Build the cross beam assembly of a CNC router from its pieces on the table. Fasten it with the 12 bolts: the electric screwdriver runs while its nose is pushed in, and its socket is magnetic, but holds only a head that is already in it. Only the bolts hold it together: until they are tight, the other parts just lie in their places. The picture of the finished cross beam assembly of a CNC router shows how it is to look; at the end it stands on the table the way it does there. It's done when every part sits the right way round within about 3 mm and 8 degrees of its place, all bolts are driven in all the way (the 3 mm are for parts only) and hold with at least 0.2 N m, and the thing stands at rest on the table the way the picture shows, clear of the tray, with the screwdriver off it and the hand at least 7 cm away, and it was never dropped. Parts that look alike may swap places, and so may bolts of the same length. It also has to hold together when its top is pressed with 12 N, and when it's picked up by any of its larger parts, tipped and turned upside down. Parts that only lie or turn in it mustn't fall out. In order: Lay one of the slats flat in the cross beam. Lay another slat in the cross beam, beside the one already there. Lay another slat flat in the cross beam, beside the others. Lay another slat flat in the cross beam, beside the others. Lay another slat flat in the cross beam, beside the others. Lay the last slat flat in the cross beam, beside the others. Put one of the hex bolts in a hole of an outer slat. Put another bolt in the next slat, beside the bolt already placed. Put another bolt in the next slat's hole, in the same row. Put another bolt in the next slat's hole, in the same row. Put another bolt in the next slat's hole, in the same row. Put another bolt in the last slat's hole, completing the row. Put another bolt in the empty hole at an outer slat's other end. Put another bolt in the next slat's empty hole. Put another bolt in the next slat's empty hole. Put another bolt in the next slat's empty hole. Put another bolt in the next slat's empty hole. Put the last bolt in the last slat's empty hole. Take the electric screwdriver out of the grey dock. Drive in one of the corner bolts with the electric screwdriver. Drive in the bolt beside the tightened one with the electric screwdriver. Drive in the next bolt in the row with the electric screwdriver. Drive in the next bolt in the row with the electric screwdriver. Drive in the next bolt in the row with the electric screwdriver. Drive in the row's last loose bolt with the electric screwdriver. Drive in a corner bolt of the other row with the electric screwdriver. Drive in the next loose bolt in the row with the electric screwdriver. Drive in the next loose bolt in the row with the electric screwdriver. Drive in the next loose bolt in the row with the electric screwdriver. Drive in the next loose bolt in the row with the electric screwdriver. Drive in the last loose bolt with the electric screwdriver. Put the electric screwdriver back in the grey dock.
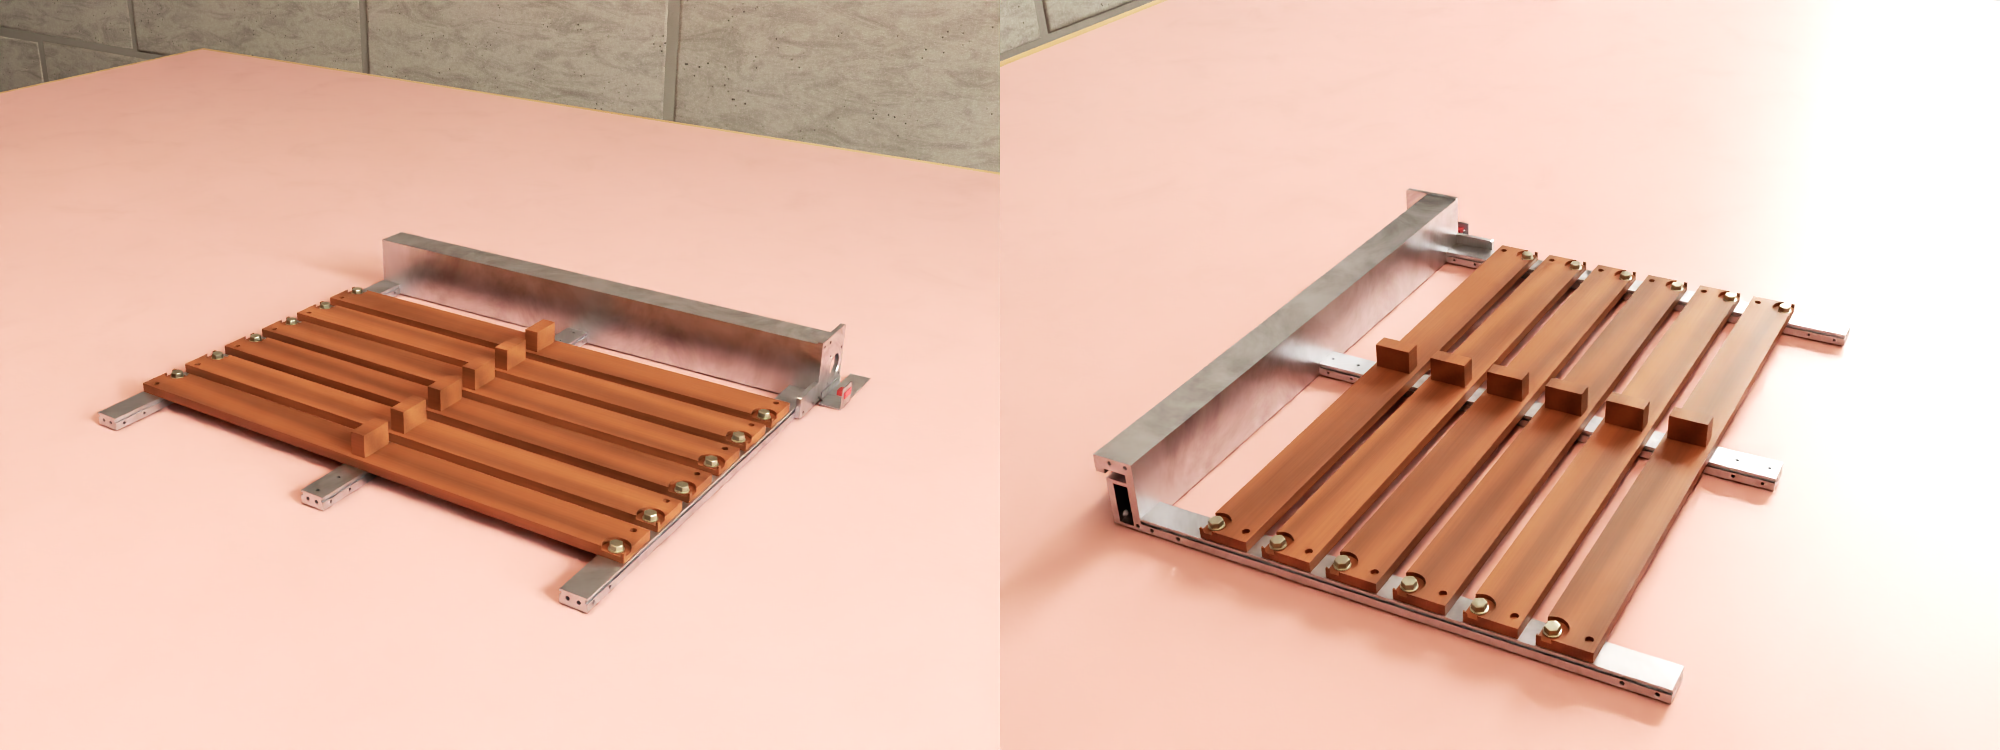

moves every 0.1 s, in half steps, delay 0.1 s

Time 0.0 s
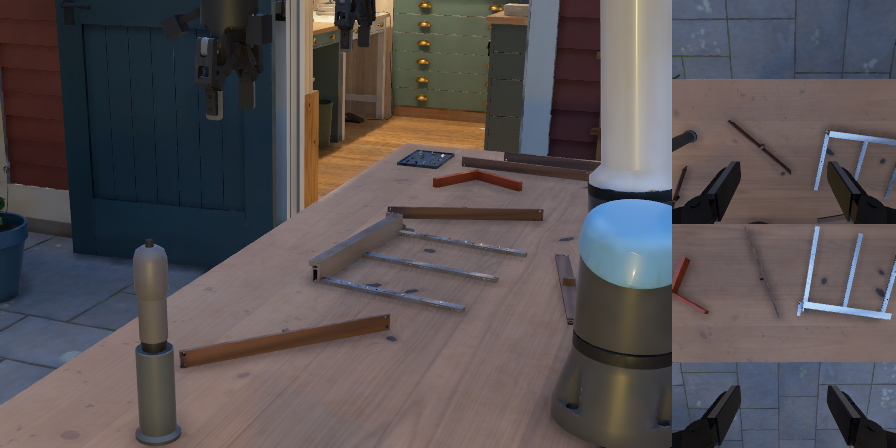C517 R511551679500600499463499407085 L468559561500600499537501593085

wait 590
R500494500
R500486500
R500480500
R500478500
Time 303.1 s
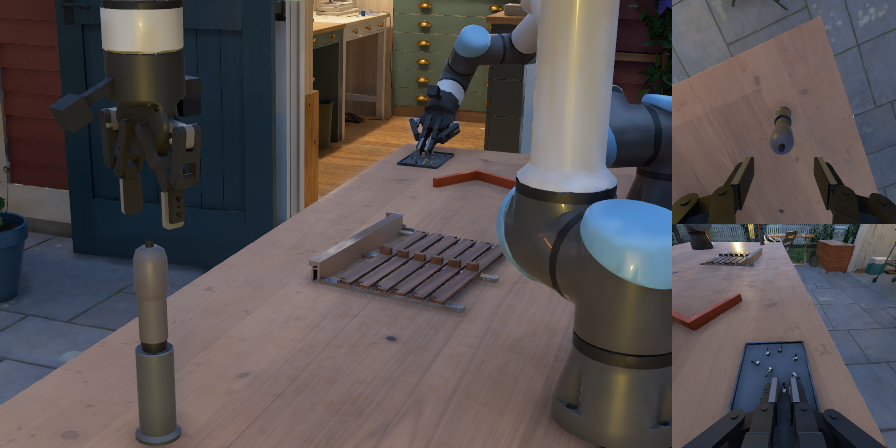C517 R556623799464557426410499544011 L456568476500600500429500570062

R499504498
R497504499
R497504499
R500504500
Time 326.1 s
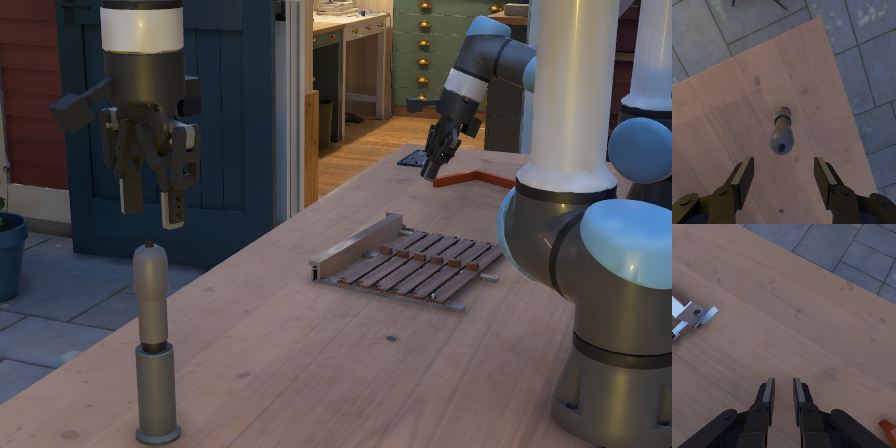C517 R548612699462592493484501599020 L456568476500600500429500570062

R507502609499524522500
R507502609501524522500
R508502607503524521500
R509504608503524521500
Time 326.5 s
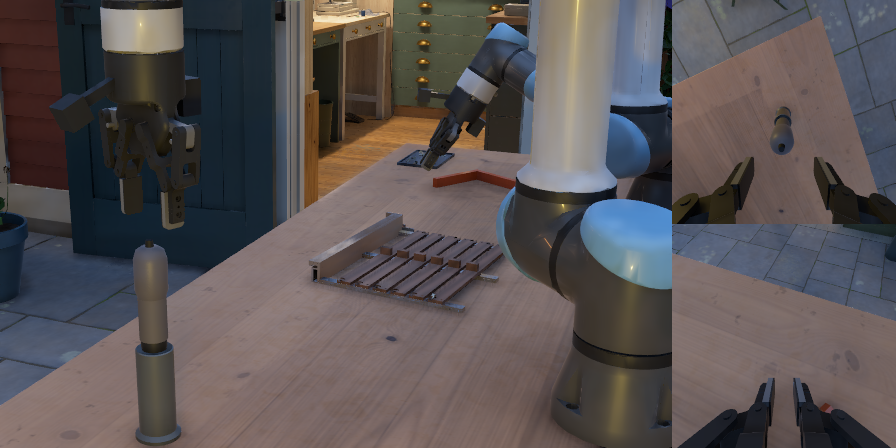C517 R550612722447585500502501600020 L456568476500600500429500570062

R507502609502524519500
R508500611502524519500
R508502611505522520500
R509504608506520517500
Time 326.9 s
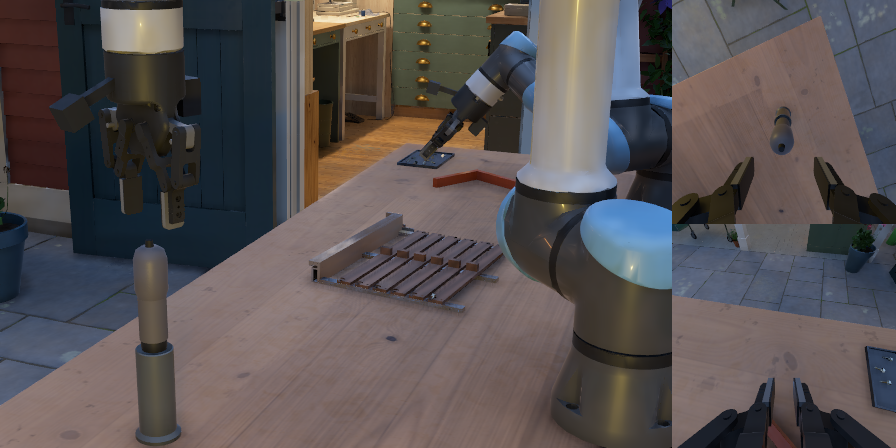C517 R553612749435575513521501598020 L456568476500600500429500570062

R510504610506520517500
R510500610506518517500
R511502612505518515500
R511502608507518514500
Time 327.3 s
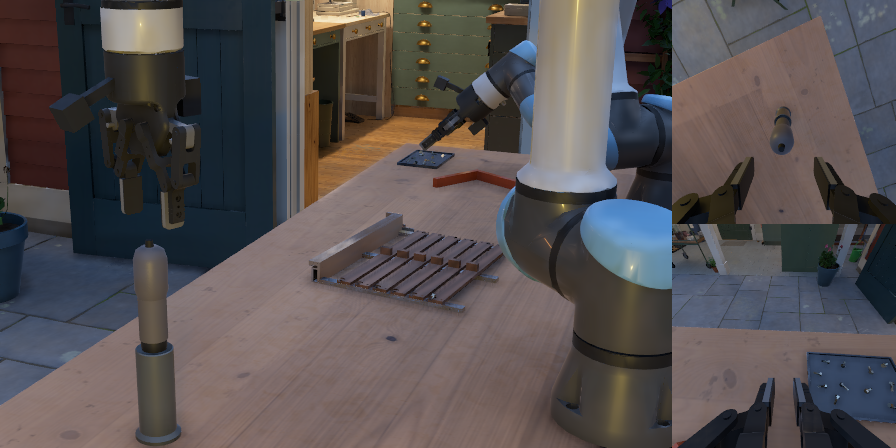C517 R555612773430566525534501594020 L456568476500600500429500570062

R509504604506516513500
R509510593505512511500
R508514582506510508500
R506520564505508506500
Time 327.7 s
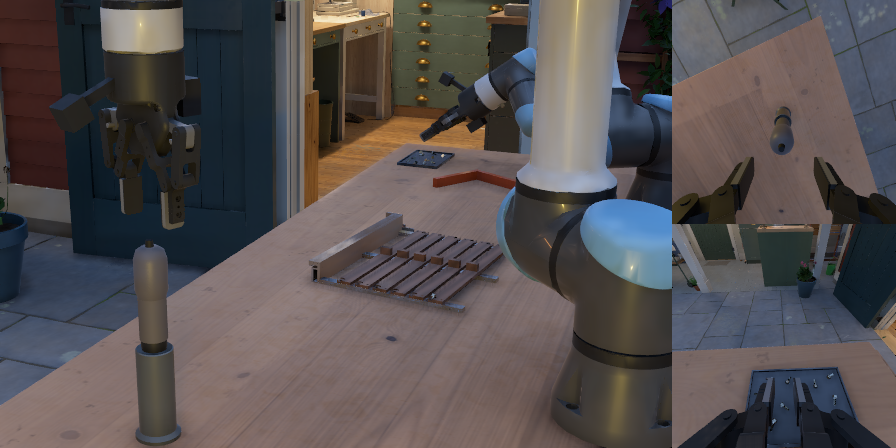C517 R557613792428560534543501590020 L456568476500600500429500570062

R501526544503506505500
R498528523
R500522509
R500512500
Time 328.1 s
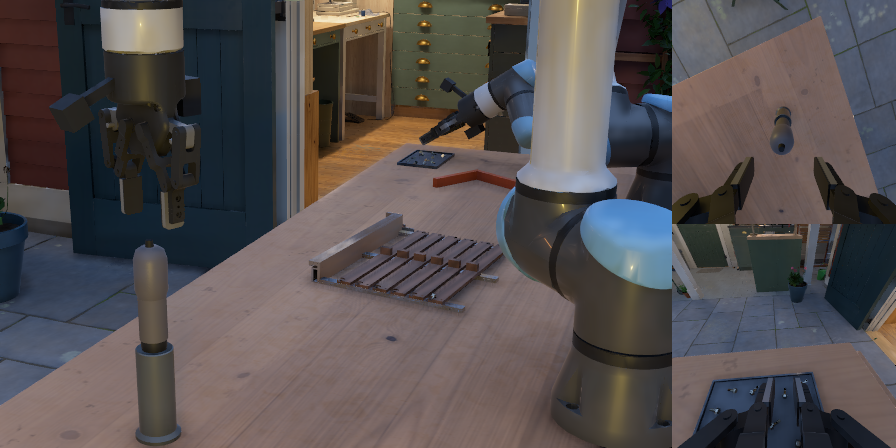C517 R558618802427557538546501589020 L456568476500600500429500570062

hold
hold
hold
hold
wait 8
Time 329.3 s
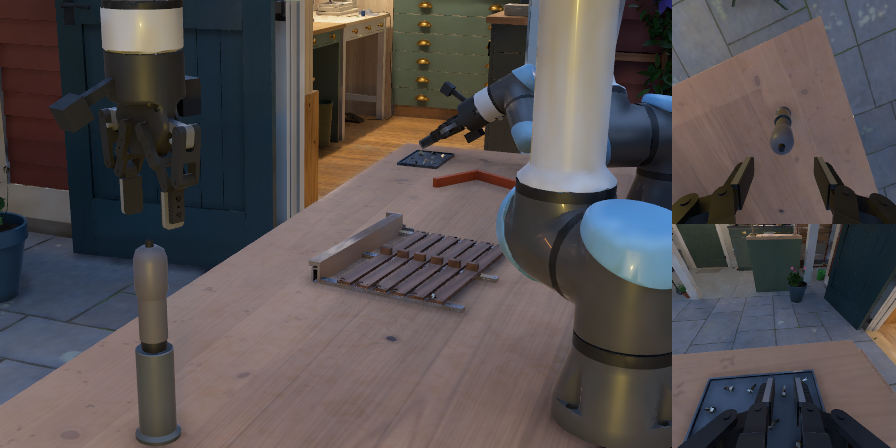C517 R558619802427557538546500589020 L456568476500600500429500570062

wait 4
R500502500500500500491
R498506501
R498510501
R498510501
R498510501
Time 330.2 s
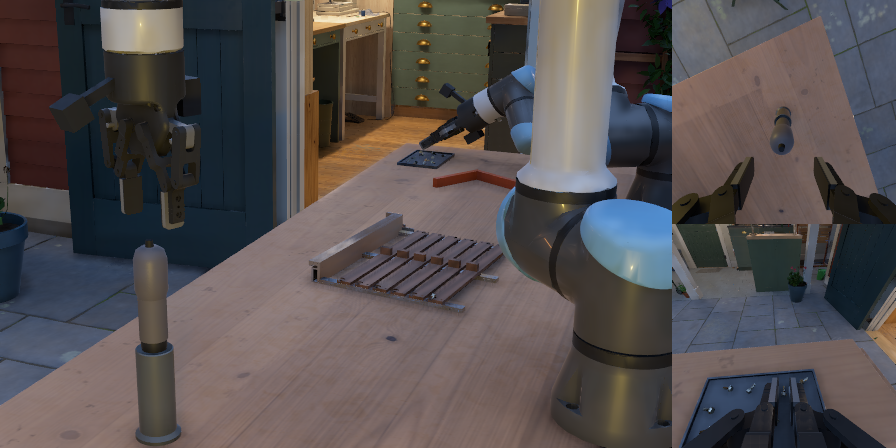C517 R558621802427557538546500589011 L456568476500600500429500570062

R498510501
R498510501
R497508499
R497506499
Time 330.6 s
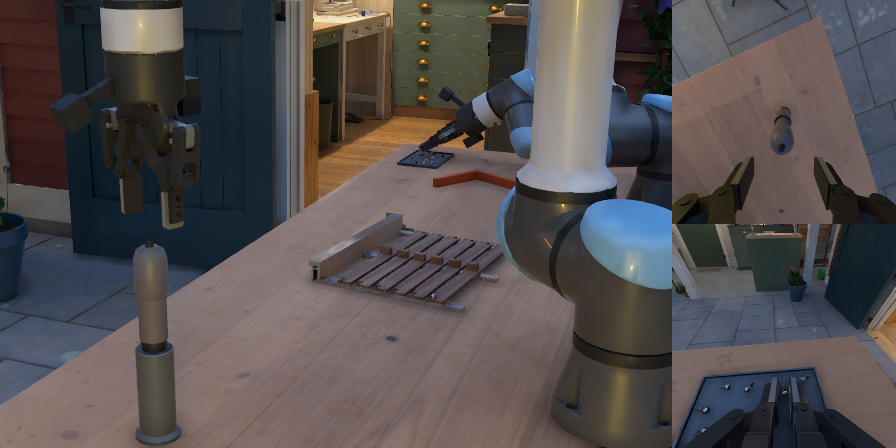C517 R557623803427557538546500589011 L456568476500600500429500570062

R498504501
R499504503
R499504503
hold
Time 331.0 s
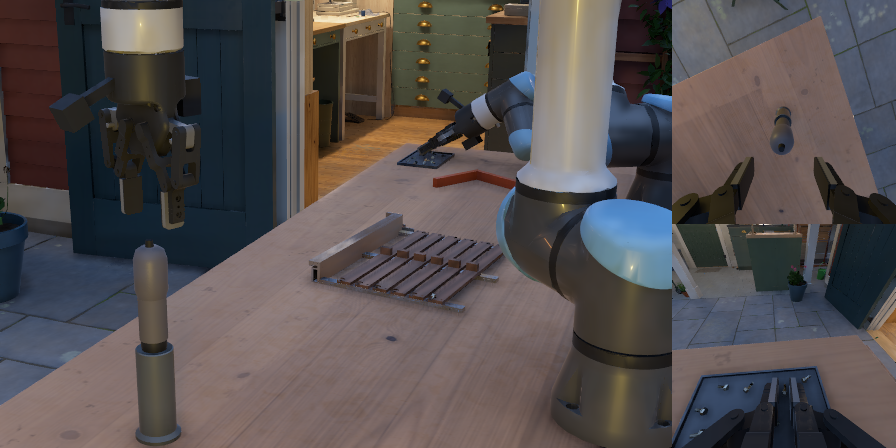C517 R557624803427557538546500589011 L456568476500600500429500570062

R500504500
R500504500
R500504500
R500500500
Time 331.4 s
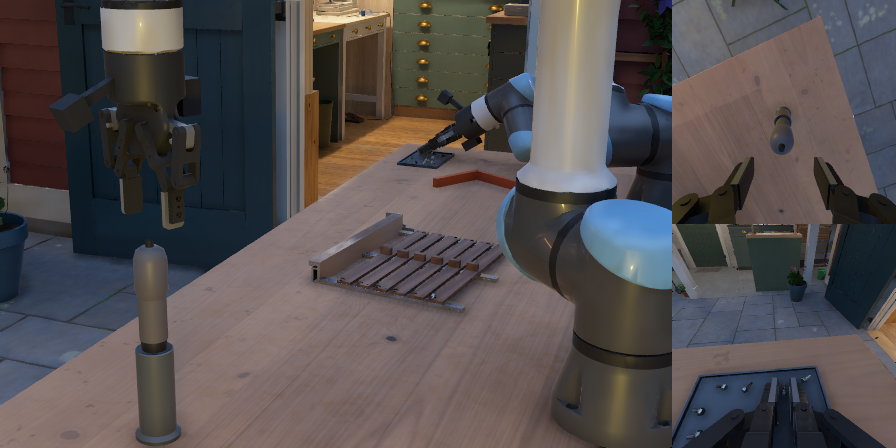C517 R557624803427557538546500589011 L456568476500600500429500570062

hold
hold
hold
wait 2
R500500500500500500489
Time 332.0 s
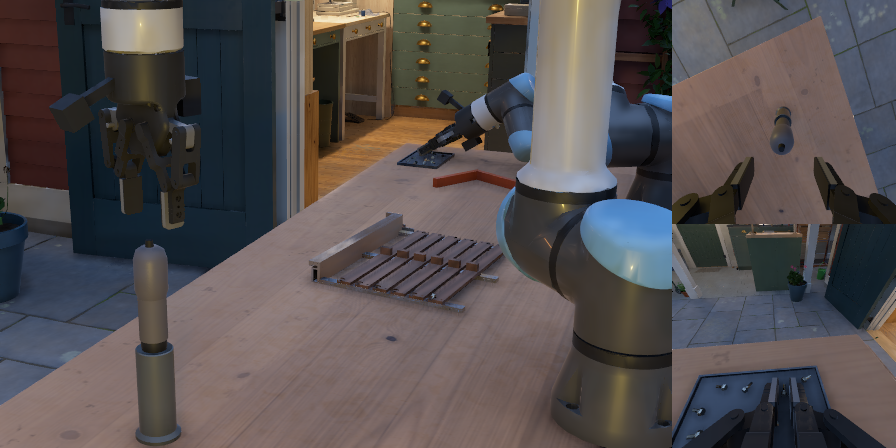C517 R557624803427557538546500589011 L456568476500600500429500570062

hold
hold
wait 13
R500498500
R500492500
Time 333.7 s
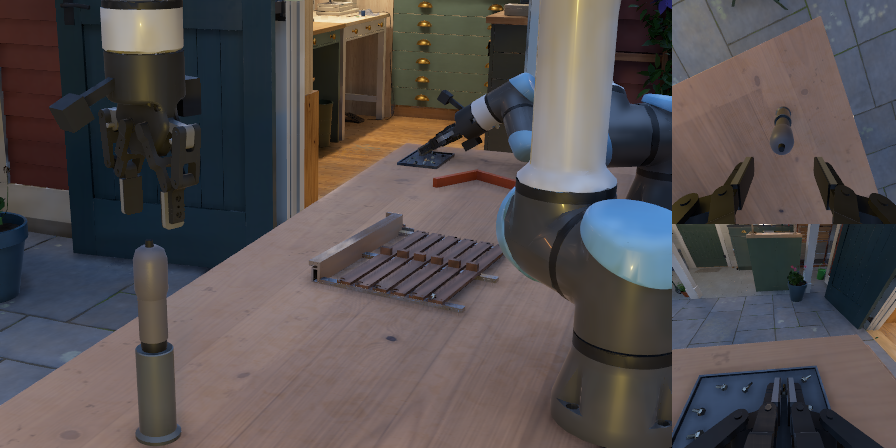C517 R557624803427557538546500589006 L456568476500600500429500570062

R500484500
R502478499
R502474495
R500462480499498498500
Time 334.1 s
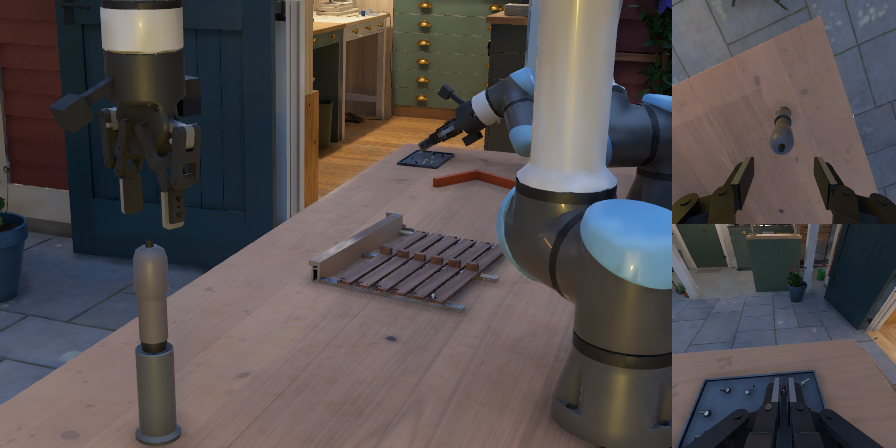C517 R557621803427557538547500589006 L456568476500600500429500570062

R496454460498494496500
R494460430497492493500
R489474406495488489500
R484486395494486487500
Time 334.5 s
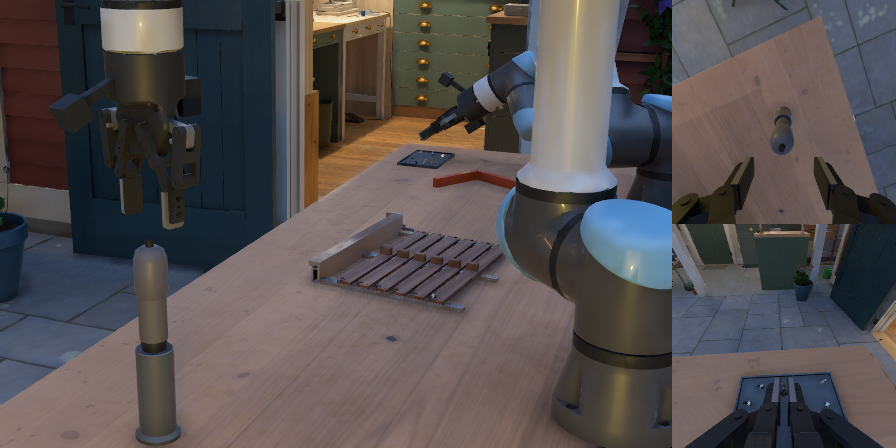C517 R556612791427560534543500591006 L456568476500600500429500570062

R481496394493484486500
R482498391493482486500
R486498391495482485500
R486498391494480483500
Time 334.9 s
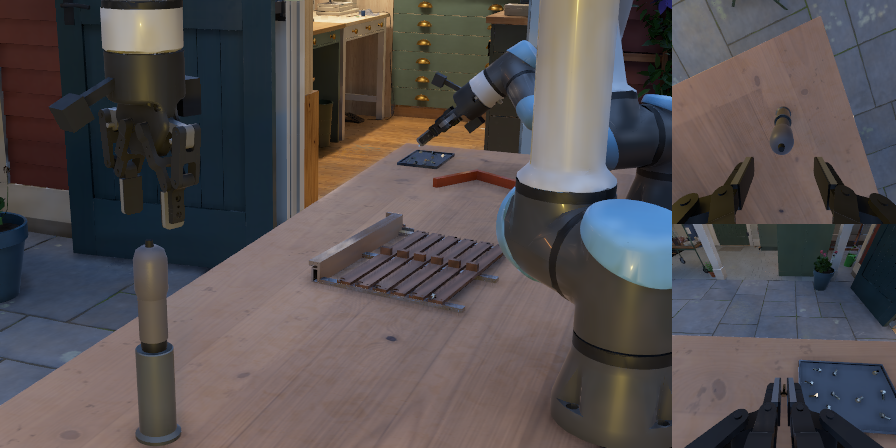C517 R552611768430567523532500595006 L456568476500600500429500570062

R484498390493480481500
R486498394495478480500
R487498393495478480500
R490498394495478480500
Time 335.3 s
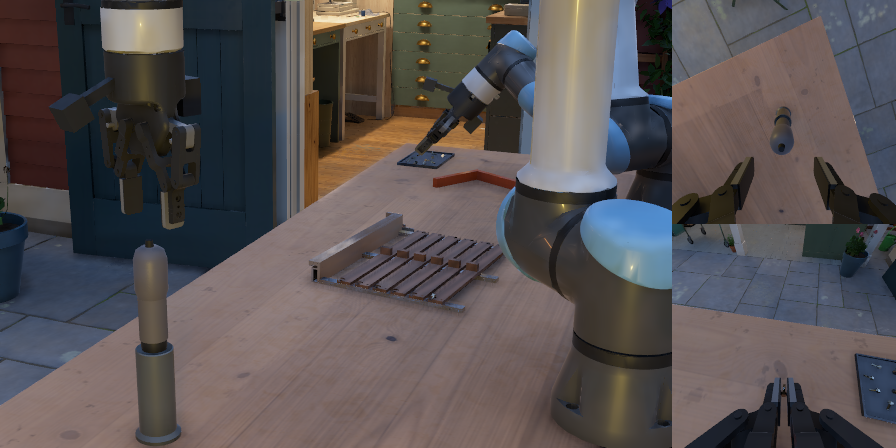C517 R549611744437577511517500599006 L456568476500600500429500570062

R490500394497476479500
R487500393499476478500
R484500390499476478500
R485498392499476478500
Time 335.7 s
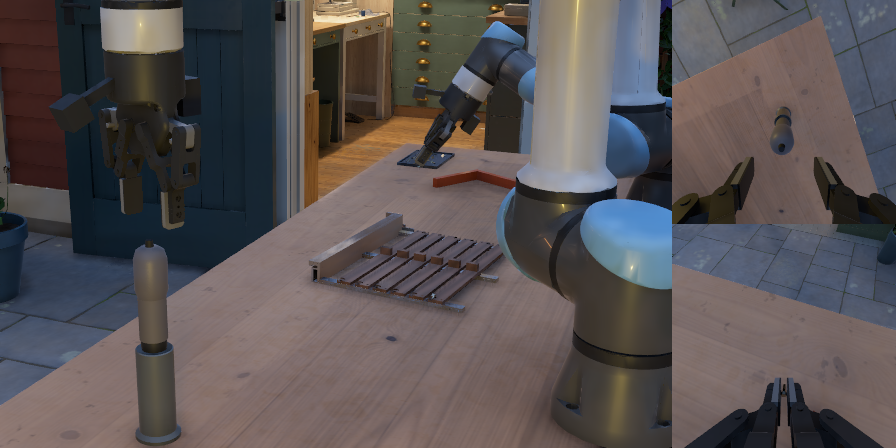C517 R547611721449586500500500600006 L456568476500600500429500570062

R486498391501474478500
R488498395501474479500
R490500394503474479500
R492498393503474479500
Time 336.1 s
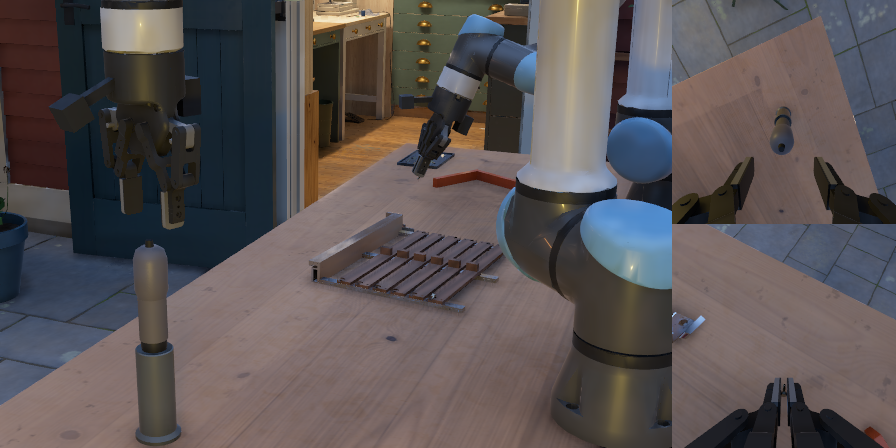C517 R544611697464593493481500598006 L456568476500600500429501570062

R489498392505474478500
R487500393505474478500
R485500392506474480500
R485500392507476481500
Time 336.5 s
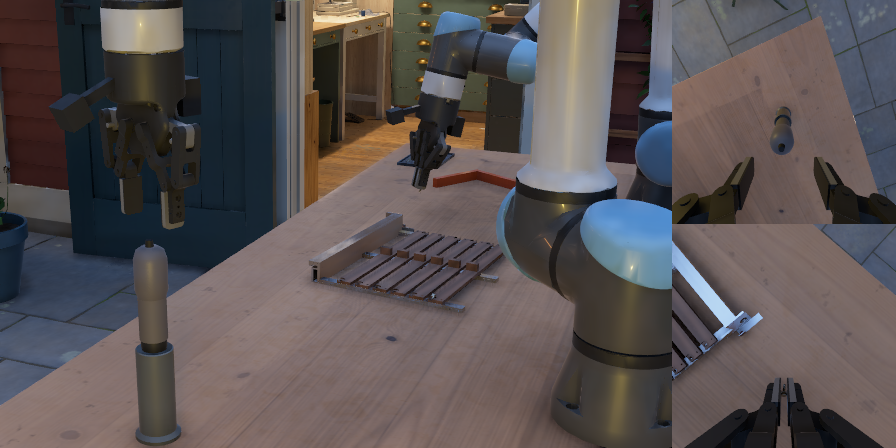C517 R541611671483598493460500592006 L456568476500600500429501570062

R486500394509476481500
R487500393509476481500
R489498392509476482500
R490498394510476484500
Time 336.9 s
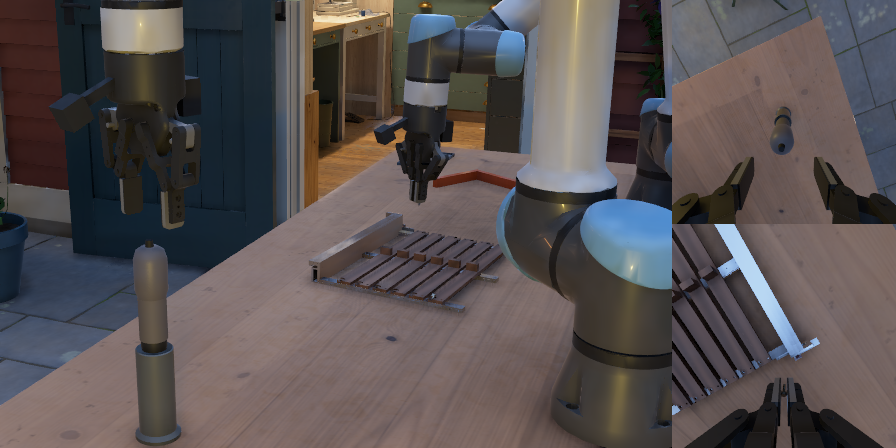C517 R539611651497600498446500584006 L456568476500600500429501570062

R490498394510476484500
R488498395510478484500
R486496396511478486500
R486498396511478486500
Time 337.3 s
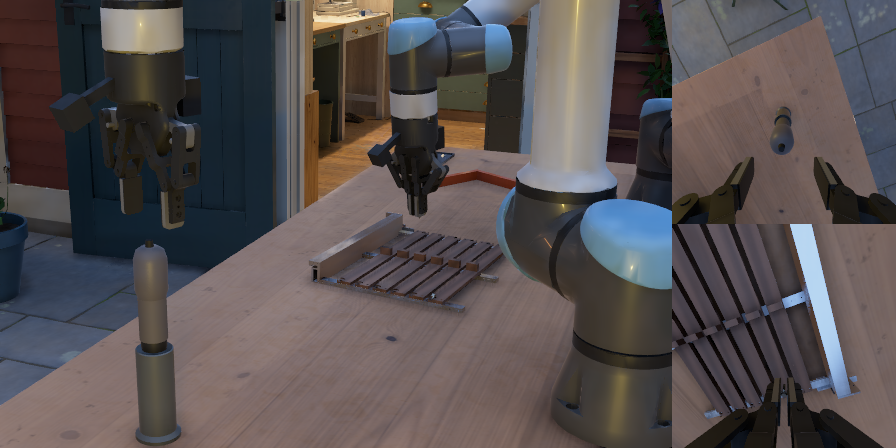C517 R537611628509599507432501574006 L456568476500600500429501570062

R487498398512480488500
R485500397512482488500
R485500397511482490500
R486502396511482490500
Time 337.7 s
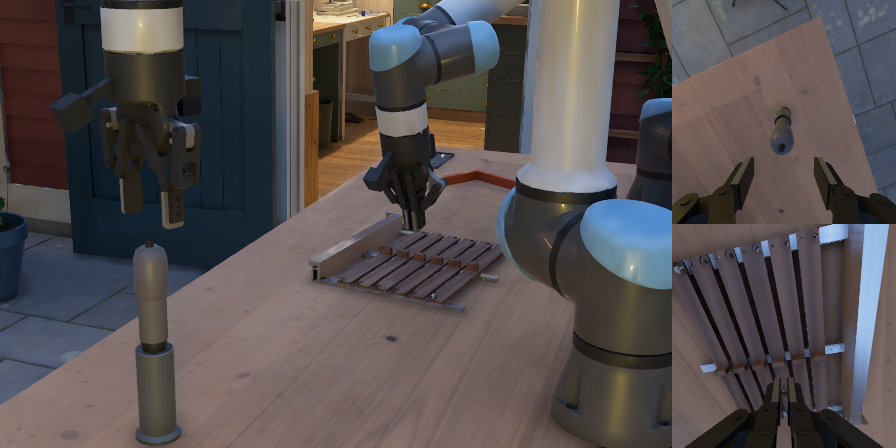C517 R533610602517597520421501561006 L456568476500600500429501570062

R486502396510484493500
R487506398510486493500
R490508403508488494500
R493512415506490495500
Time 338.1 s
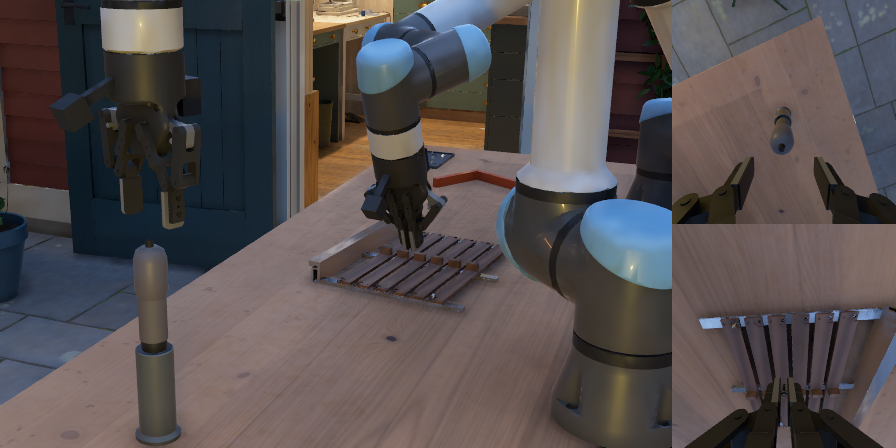C517 R531611583519594529415501553006 L456568476500600500429501570062

R494516432505492496500
R495524452504494498500
R495528471502498499500
R499524487
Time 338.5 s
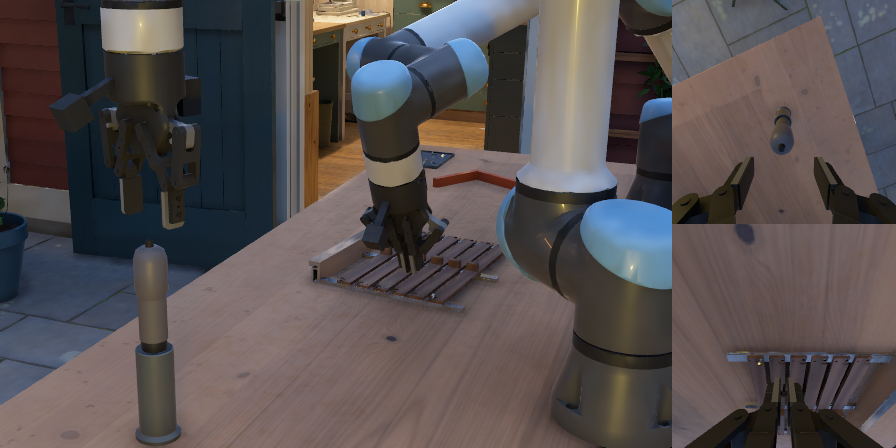C517 R529615569519592534412501548006 L456568476500600500429500570062

R500516496
R500508500
hold
hold
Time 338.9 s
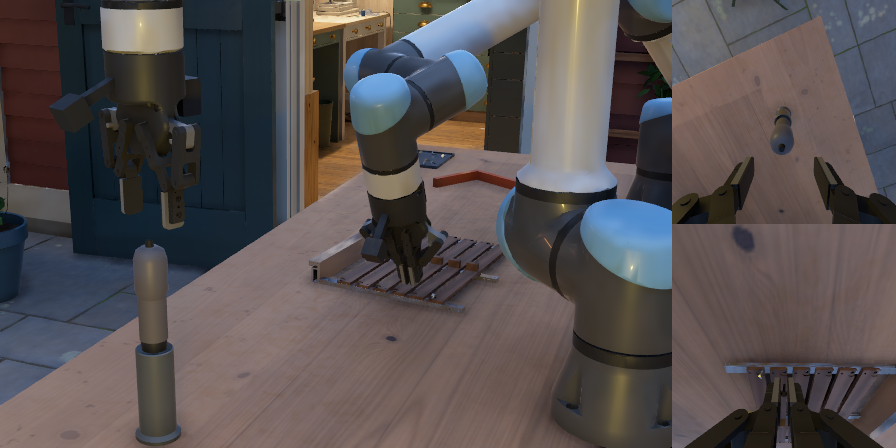C517 R529618569520592534413501549006 L456568476500600500429500570062

R500498500
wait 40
R500502500
R500506500
R500510500
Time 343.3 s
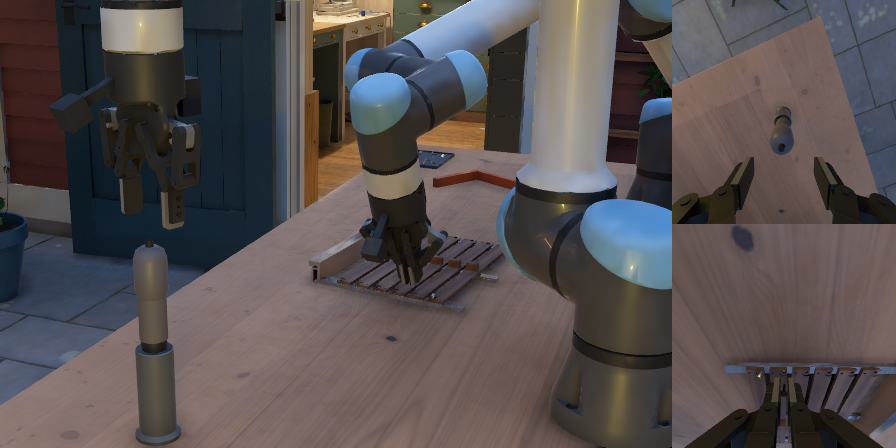C517 R529618569519592533413501549006 L456568476500600500429500570062

R500512500
R500512500
R500512500
R502510499
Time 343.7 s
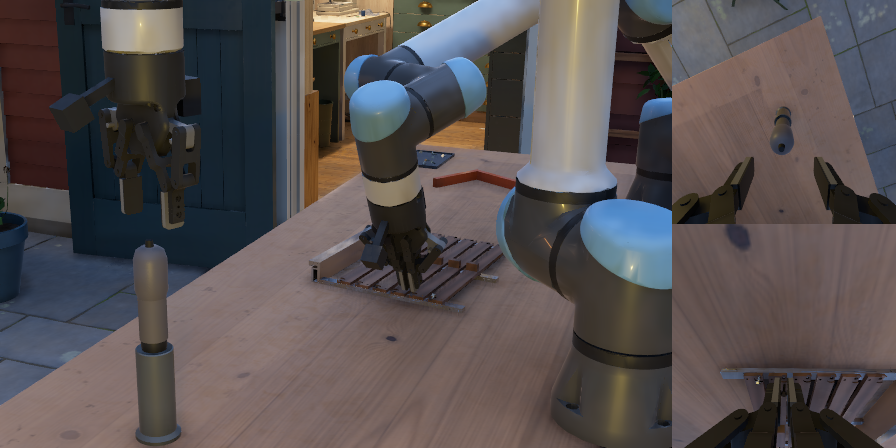C517 R529620569520592533413501549006 L456568476500600500429500570062

R501508497
R499504498
R498504501
hold
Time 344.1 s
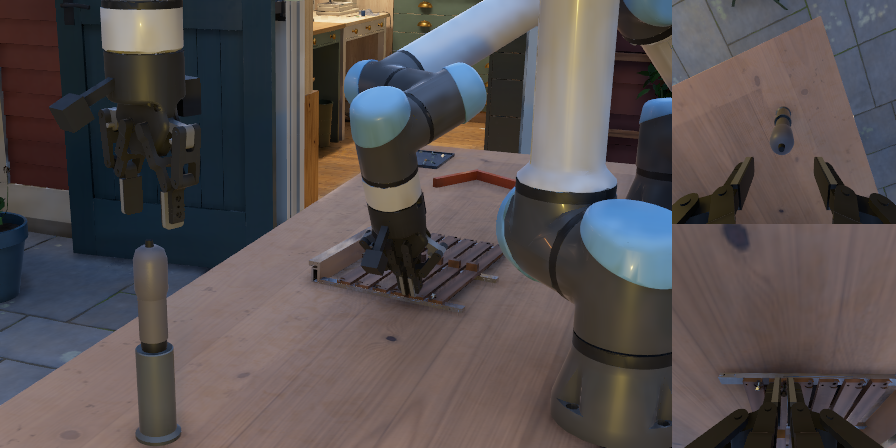C517 R529622568519592533413501549006 L456568476500600500429500570062

R500502500
R500502500
R502504499
hold
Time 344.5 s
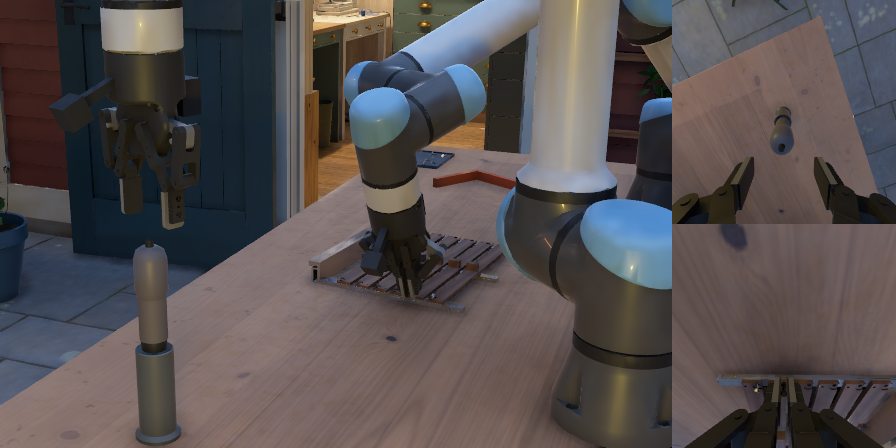C517 R529623568519592533413501549006 L456568476500600500429500570062

R500504500
hold
R500504500
hold
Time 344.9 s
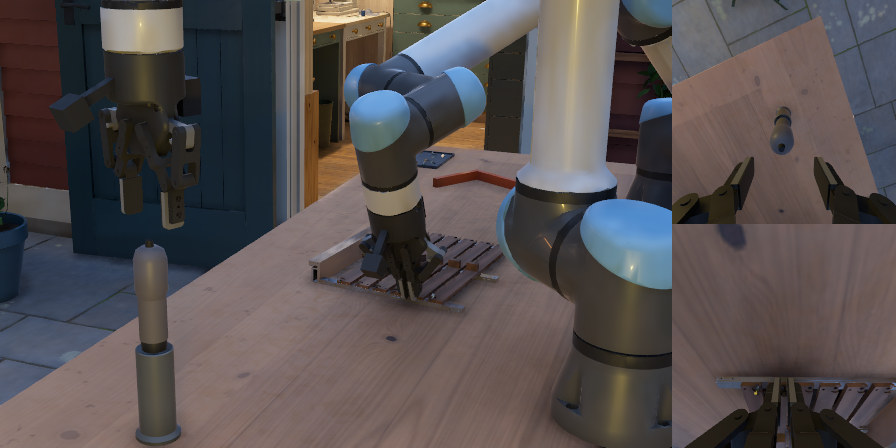C517 R529623568519592533413501549006 L456568476500600500429500570062

R500502500
R500502500
hold
R500500500
hold
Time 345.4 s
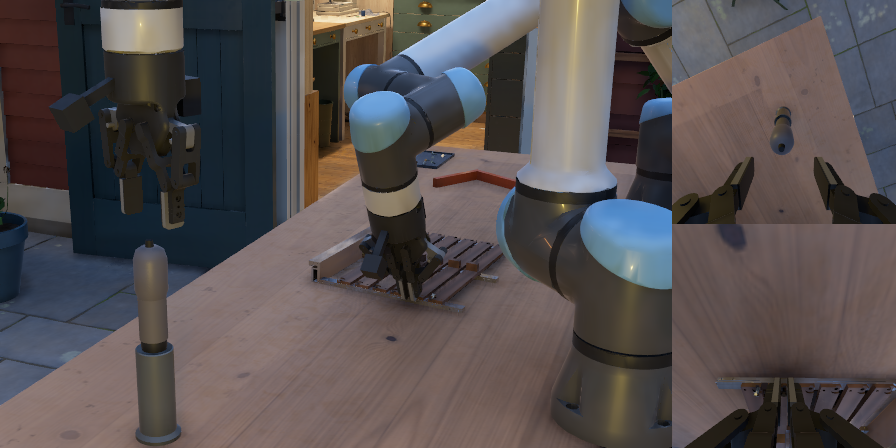C517 R529623568520592533413501549006 L456568476500600500429500570062

hold
hold
hold
hold
hold
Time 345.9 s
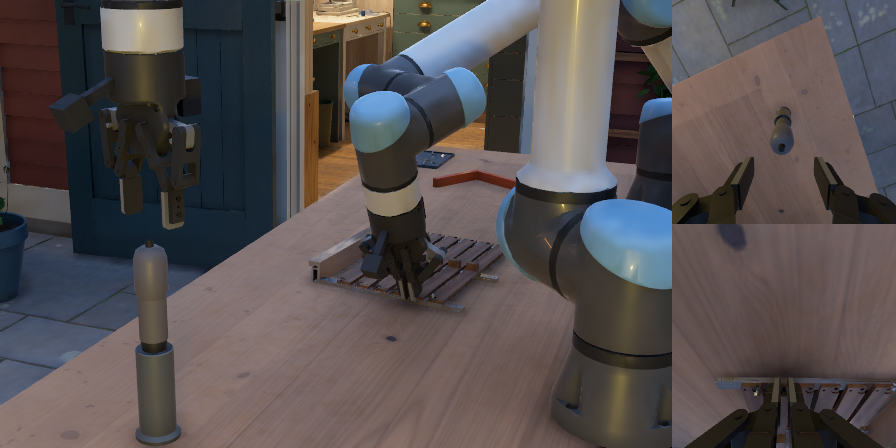C517 R529623568520592533413501549006 L456568476500600500429500570062

hold
hold
hold
hold
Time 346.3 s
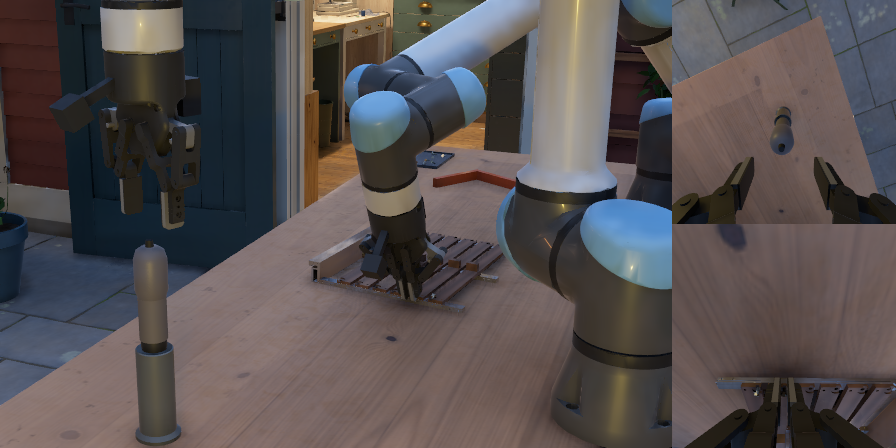C517 R529623568519592533413501549006 L456568476500600500429500570062

hold
hold
hold
hold
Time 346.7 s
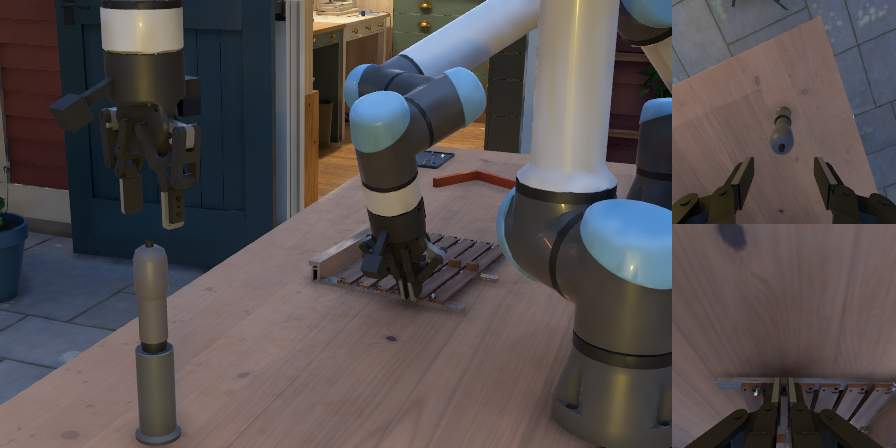C517 R529623568519592533413501549006 L456568476500600500429500570062

hold
hold
R500500500500500500514
R500500500500500500506
hold
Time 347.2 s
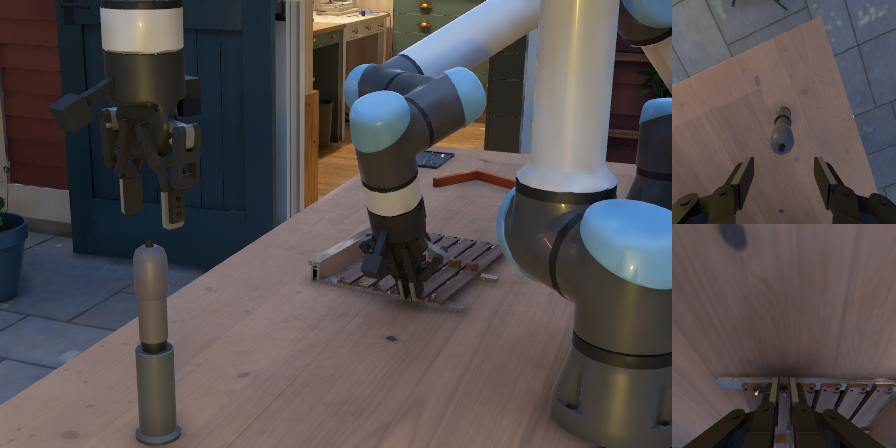C517 R530623568519592533413501549021 L456568476500600500429500570062

hold
R500500500
R500494500
R500486500
